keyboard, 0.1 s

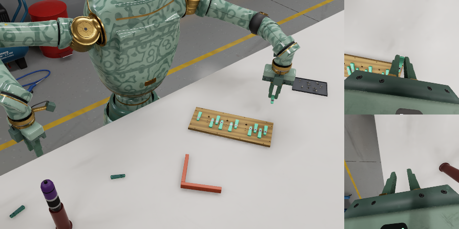R -419 804 702, 0 100 0, 79 0 -61, 30. L 398 851 1029, 0 100 0, 95 0 -30, 13. Base. Camera 1704, 0 68 73, 100 -1 0

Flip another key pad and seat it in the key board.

L> x4 B 0 -24 0.0
